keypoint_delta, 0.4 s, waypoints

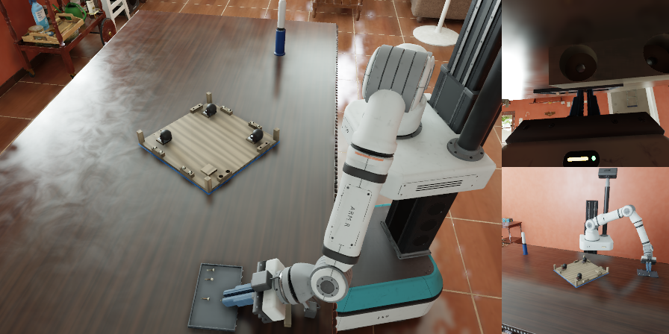R -42 759 412, -86 50 9, -10 0 -99, 6. Base. Camera 776, 0 68 73, 100 0 0

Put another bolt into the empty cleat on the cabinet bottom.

R498479508504508499504508508 B500500500
